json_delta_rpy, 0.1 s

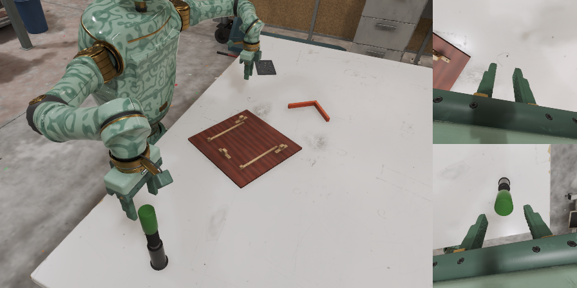R 511 -564 270, 0 0 -100, -1 -100 0, 62. L 429 269 122, 0 0 -100, 1 100 0, 29. Base. Camera 820 -846 792, -32 66 -68, 90 44 0

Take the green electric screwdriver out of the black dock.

{"right": {"position": {"x": 0.3, "y": 0.0, "z": -2.8}}}
